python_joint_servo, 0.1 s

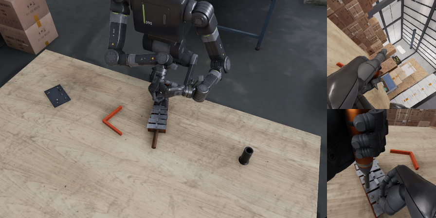R joints 39 -2 -85 105 -10 -103 123, 343 152 52, 24 44 -86, 88 -48 0, 0, tips 18 40 106, 19 50 107, 7 45 64, -10 42 57, -21 41 52. L joints -6 25 3 112 124 -58 9, 347 132 215, -25 -95 20, -97 23 -10, 0, tips 67 -95 79, 22 -32 70, 5 -30 61, -11 -29 58, -29 -50 72. Torso joints 282. Base. Camera 1167 517 1083, -58 -25 -77, -40 91 1
right.servo_j([0.688, -0.041, -1.479, 1.834, -0.166, -1.794, 2.140])
right.gripper.move(0.000)
right.move_thumb(0.018, 0.040, 0.106)
right.move_index(0.019, 0.050, 0.107)
right.move_middle(0.007, 0.045, 0.064)
right.move_ring(-0.010, 0.042, 0.057)
right.move_little(-0.021, 0.041, 0.052)
left.servo_j([-0.110, 0.445, 0.050, 1.960, 2.158, -1.012, 0.154])
left.gripper.move(0.000)
left.move_thumb(0.067, -0.095, 0.079)
left.move_index(0.022, -0.032, 0.070)
left.move_middle(0.005, -0.030, 0.061)
left.move_ring(-0.011, -0.029, 0.058)
left.move_little(-0.029, -0.050, 0.072)
torso.move(0.282)
base.move(0.000, 0.000, 0.000)

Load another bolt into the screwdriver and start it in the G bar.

right.servo_j([0.682, -0.037, -1.484, 1.824, -0.173, -1.780, 2.145])
right.gripper.move(0.001)
right.move_thumb(0.018, 0.043, 0.104)
right.move_index(0.020, 0.048, 0.106)
right.move_ring(-0.010, 0.042, 0.058)
right.move_little(-0.021, 0.040, 0.052)
left.servo_j([-0.112, 0.437, 0.048, 1.940, 2.162, -1.022, 0.139])
left.move_thumb(0.064, -0.096, 0.080)
left.move_index(0.022, -0.035, 0.064)
left.move_middle(0.005, -0.033, 0.058)
left.move_ring(-0.011, -0.031, 0.056)
